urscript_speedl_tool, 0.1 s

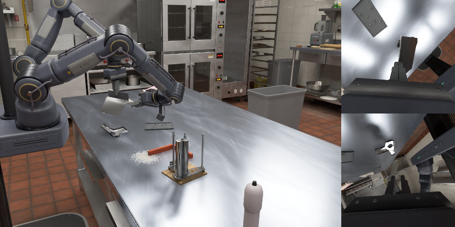R -157 353 1277, -78 35 51, -62 -33 -72, 14. L -267 336 1431, 0 100 0, -55 0 -83, 0. Base. Camera 529, 0 30 96, 100 0 0

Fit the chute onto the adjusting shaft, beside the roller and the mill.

speedl(in_tool([-0.011, -0.052, 0.077, -0.21, -0.44, 0.51]), a=5) # right
rq_move(223) # right
speedl(in_tool([0.000, 0.000, 0.000, 0.00, 0.00, 0.00]), a=5) # left
rq_move(255) # left
set_base([0.000, 0.000, 0.00])
